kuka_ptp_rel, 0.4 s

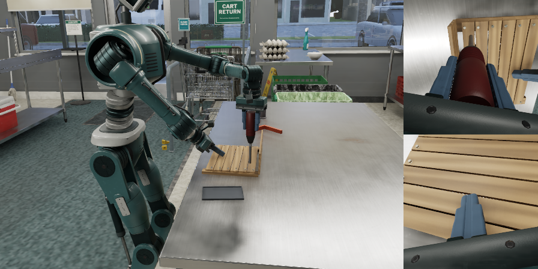R joints 42 -6 -109 80 -9 -73 98, 361 157 33, 72 27 -64, 34 -94 -1, 0. L joints 70 14 -78 81 70 -94 -45, 487 28 197, 0 2 -100, -95 33 1, 37. Torso joints 479. Base. Camera 483 -1366 631, -13 94 -32, 99 13 -2

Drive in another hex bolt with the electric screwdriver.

R: PTP_REL {A1 0.01, A2 0.05, A3 0.00, A4 0.06, A5 -0.02, A6 0.01, A7 0.02}
L: PTP_REL {A1 0.26, A2 -2.43, A3 -0.24, A4 -1.59, A5 -0.32, A6 0.21, A7 -1.32}
L: GRIP(0.0)
